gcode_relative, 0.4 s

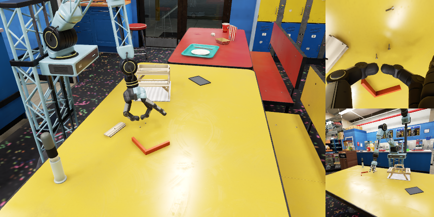R 554 -258 47, 19 -16 -97, 93 34 13, 4, tips 0 -15 158, 30 122 159, 0 13 160, -30 124 157. Base. Camera 825 -1326 729, -12 86 -49, 99 14 -1

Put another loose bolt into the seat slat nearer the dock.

G91 G1 X1.4 Y-11.0 Z-8.4 A0.8 B4.3 C7.8 S4.0
